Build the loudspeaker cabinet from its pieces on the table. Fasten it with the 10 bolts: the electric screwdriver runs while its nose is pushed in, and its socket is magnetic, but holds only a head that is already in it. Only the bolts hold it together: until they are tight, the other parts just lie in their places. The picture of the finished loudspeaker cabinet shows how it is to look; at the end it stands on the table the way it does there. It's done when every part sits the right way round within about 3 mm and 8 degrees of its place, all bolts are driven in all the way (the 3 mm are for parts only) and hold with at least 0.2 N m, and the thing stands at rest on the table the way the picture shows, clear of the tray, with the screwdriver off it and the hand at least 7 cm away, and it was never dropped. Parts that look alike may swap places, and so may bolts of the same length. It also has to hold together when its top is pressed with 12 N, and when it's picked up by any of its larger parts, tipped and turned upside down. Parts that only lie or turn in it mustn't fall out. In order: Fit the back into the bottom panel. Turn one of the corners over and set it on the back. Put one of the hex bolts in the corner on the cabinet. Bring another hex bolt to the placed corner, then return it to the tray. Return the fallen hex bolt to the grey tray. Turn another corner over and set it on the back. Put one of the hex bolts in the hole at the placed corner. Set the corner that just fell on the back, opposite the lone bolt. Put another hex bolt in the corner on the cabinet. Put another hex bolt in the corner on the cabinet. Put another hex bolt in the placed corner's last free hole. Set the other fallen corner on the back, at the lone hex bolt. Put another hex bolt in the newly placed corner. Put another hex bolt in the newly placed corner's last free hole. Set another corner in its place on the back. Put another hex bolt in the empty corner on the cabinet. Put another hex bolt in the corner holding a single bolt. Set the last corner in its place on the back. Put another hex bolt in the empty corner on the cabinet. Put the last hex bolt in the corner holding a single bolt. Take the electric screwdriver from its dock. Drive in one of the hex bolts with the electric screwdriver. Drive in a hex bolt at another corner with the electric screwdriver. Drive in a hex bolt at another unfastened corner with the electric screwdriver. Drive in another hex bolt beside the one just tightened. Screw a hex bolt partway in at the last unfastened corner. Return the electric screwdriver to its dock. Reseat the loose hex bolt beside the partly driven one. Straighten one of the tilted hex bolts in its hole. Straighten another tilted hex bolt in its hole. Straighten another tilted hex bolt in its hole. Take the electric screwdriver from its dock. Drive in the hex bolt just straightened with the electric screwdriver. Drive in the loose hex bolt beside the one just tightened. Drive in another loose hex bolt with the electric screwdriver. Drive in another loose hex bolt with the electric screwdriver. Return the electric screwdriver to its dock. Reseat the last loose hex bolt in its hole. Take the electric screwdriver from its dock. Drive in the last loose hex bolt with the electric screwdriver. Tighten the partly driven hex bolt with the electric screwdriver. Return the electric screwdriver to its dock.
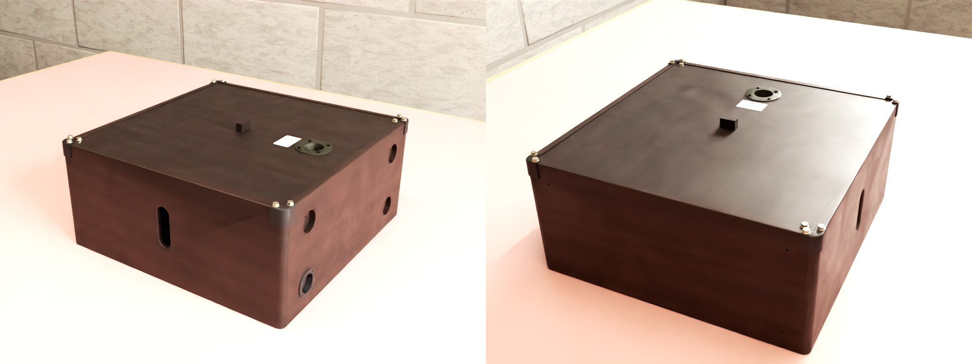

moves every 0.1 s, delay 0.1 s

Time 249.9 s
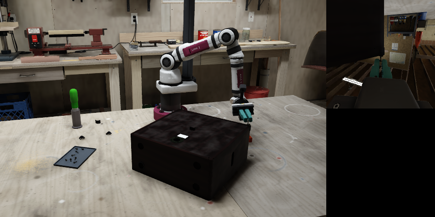C520 R573598492490495401599489491006

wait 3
R500501499
R500501498
R499501498
hold
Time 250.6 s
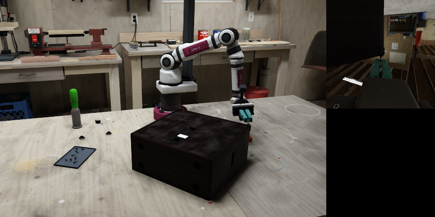C520 R573598491490494401599489491006

R499502498
hold
hold
R500503499
